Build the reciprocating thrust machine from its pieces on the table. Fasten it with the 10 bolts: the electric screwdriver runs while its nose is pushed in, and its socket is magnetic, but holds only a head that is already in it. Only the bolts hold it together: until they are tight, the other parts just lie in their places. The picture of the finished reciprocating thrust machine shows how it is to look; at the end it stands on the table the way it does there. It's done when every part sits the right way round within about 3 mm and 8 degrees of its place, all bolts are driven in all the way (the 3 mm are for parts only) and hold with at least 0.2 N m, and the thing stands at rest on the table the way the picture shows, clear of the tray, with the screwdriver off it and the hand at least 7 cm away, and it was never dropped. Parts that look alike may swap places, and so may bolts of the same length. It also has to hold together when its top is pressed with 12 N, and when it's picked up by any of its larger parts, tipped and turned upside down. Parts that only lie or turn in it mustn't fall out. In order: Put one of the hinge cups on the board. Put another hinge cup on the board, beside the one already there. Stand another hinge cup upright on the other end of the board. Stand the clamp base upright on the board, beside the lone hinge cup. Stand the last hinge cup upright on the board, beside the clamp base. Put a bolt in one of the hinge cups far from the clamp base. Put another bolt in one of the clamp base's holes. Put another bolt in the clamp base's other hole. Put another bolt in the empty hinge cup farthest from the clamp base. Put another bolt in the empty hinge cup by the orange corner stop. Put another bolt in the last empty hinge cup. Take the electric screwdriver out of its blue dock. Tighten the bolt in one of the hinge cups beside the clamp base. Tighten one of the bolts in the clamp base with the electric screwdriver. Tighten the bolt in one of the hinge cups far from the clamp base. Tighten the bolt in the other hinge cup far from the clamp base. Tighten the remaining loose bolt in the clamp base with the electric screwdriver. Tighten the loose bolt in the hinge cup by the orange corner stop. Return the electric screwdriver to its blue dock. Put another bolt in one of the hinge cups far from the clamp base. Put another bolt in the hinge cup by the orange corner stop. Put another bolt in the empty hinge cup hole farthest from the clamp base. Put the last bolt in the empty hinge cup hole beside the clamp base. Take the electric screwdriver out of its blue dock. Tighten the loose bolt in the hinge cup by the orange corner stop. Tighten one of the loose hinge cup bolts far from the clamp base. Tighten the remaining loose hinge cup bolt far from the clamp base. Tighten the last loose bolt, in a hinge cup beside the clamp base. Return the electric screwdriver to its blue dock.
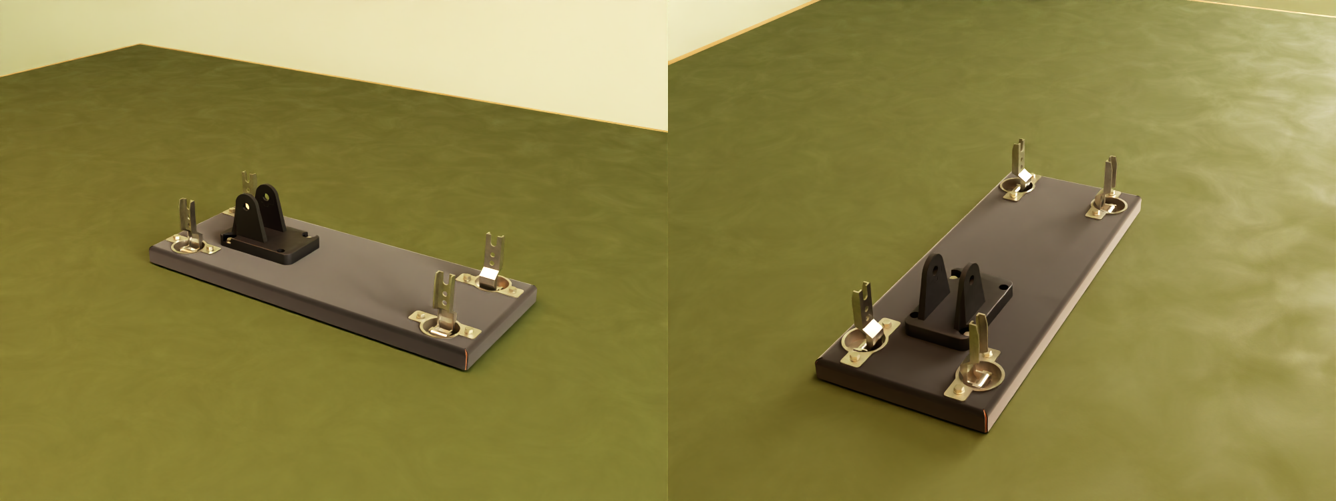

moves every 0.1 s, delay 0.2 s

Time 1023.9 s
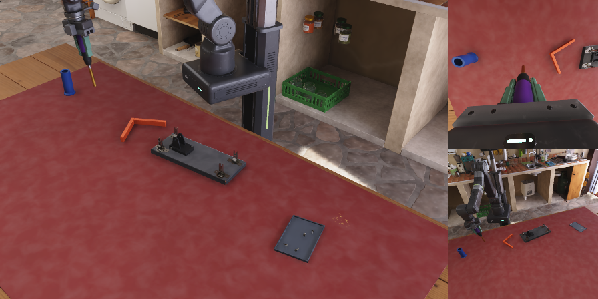C536 R377685652510599492581487443030e450585680

R465491536502500504500
R465491536502500504500
R466492537503500504500
R469495535503500503500
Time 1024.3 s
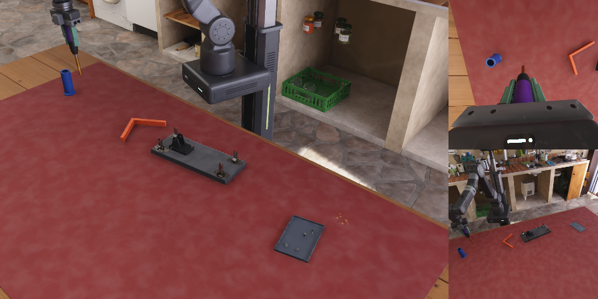C536 R359681670505600496582493443030e441589686

R473499530502500503500
R480506521
R488513513501500502500
R495520506
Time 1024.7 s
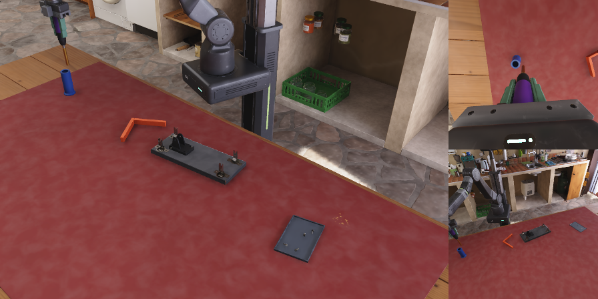C536 R346680685501600499582499443030e433594690

R500524501
R501526499
R501527499
R501526500
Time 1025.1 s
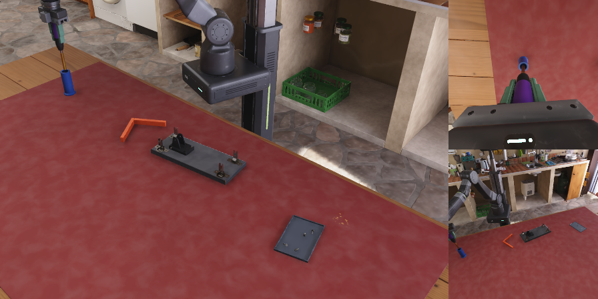C536 R343688687500600500582500443030e430596690

R502525500
R502524500
R502522499
R502516499
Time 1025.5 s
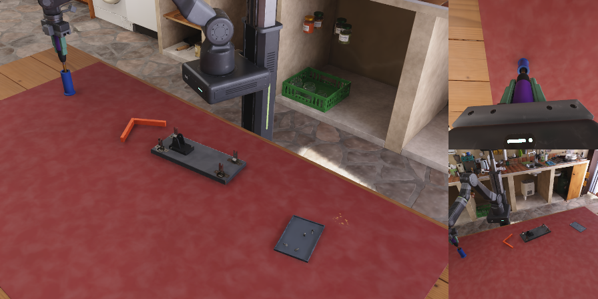C536 R343701687500600500582500443030e426599689

R501509500
R501506500
R501507500
R501505500
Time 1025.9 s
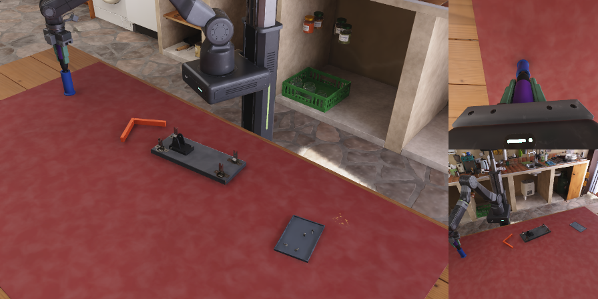C536 R343709687500600500582500443030e423602688

hold
hold
hold
hold
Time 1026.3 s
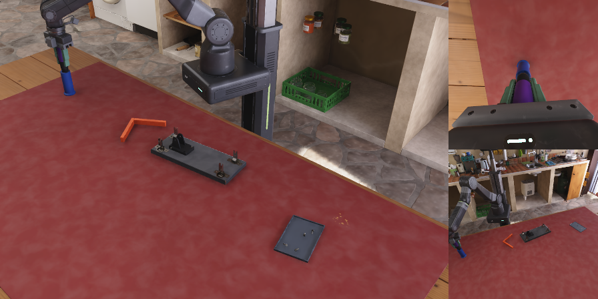C536 R343712687500600500582500443030e422603688

hold
hold
hold
R502499500
R503500500
R503502499500500500518
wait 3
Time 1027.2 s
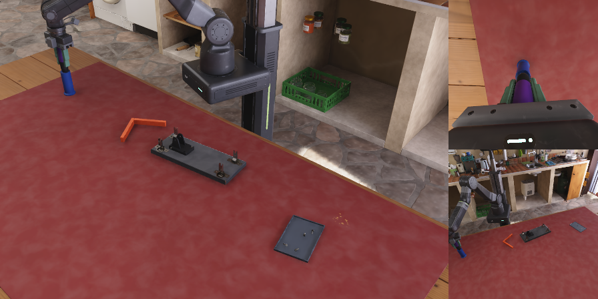C536 R343712687499600499582501443030e422603688

hold
hold
R501498500
R501494500
R501487500
